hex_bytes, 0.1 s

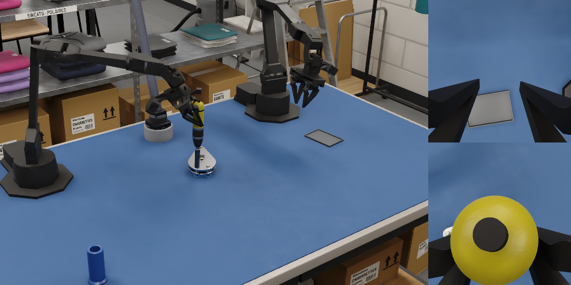R -38 829 1783, 51 86 5, 10 -1 -100, 33. L 303 868 2027, -15 98 -11, -48 2 88, 40. Camera 1016, 0 45 89, 100 -1 0

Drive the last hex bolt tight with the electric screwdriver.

7F48018018058127FC911800800800800800800649
